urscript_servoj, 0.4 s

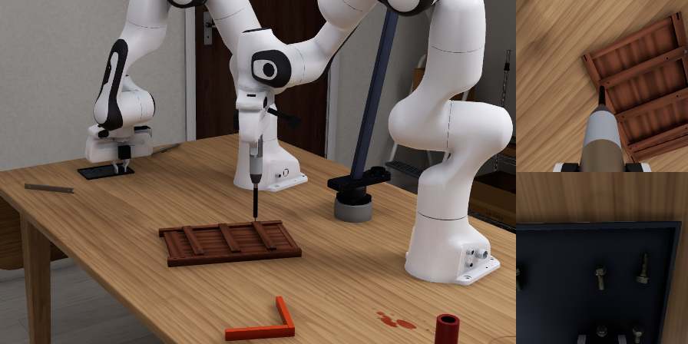R joints -10 27 -24 146 49 14 -164, 364 -648 15, 0 0 -100, -100 9 0, 2. L joints -41 15 103 141 -20 45 32, 276 -54 219, -1 1 -100, 71 71 0, 32. Camera 1359 1529 774, -54 -78 -31, -83 56 2
servoj([-0.1786, 0.4674, -0.4128, 2.5491, 0.8527, 0.2380, -2.8654]) # right
rq_move(249) # right
servoj([-0.7124, 0.2537, 1.7974, 2.4542, -0.3513, 0.7934, 0.5623]) # left
rq_move(152) # left

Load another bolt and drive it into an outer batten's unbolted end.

rq_move(255) # right
servoj([-0.7084, 0.2506, 1.7926, 2.4560, -0.3495, 0.7885, 0.5613]) # left
rq_move(254) # left
